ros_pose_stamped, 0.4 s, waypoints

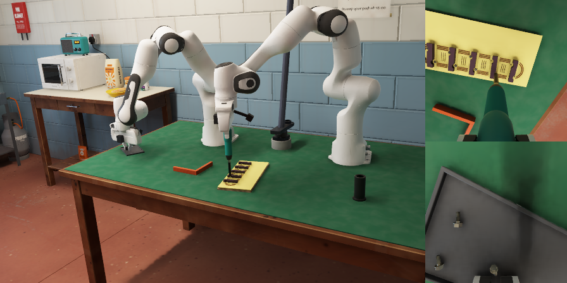R 363 -721 19, 0 0 -100, 8 100 0, 8. L 488 -11 212, 0 -1 -100, 91 41 0, 34. Camera 1935 900 729, -79 -54 -30, -54 84 -7
right_pose: {position: {x: 0.3626, y: -0.7209, z: 0.0188}, orientation: {x: -0.041, y: -0.999, z: -0.001, w: 0.002}}
right_gripper: {position: 0.0081}
left_pose: {position: {x: 0.4875, y: -0.0112, z: 0.2123}, orientation: {x: 0.543, y: 0.840, z: -0.001, w: 0.004}}
left_gripper: {position: 0.0340}

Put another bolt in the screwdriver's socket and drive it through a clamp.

right_pose: {position: {x: 0.3625, y: -0.7207, z: 0.0153}, orientation: {x: -0.041, y: -0.999, z: -0.001, w: 0.001}}
right_gripper: {position: 0.0090}
left_pose: {position: {x: 0.4869, y: -0.0108, z: 0.2099}, orientation: {x: 0.544, y: 0.839, z: -0.001, w: 0.004}}
left_gripper: {position: 0.0011}
